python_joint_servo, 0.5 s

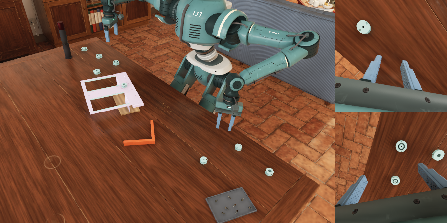R joints 95 104 -91 120 -89 94 -108, 289 -470 923, 0 0 -100, 82 57 0, 110. L joints 52 104 -81 132 -117 58 73, 290 433 813, 20 11 -97, 56 -83 3, 43. Torso joints 340. Base. Camera 1012 867 1554, -51 -57 -64, -76 65 2
right.servo_j([1.664, 1.811, -1.595, 2.095, -1.556, 1.641, -1.892])
right.gripper.move(0.110)
left.servo_j([0.912, 1.810, -1.410, 2.302, -2.037, 1.014, 1.272])
left.gripper.move(0.043)
torso.move(0.340)
base.move(0.000, 0.000, 0.000)

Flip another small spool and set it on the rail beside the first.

left.servo_j([0.917, 1.924, -1.513, 2.188, -1.989, 0.833, 1.001])
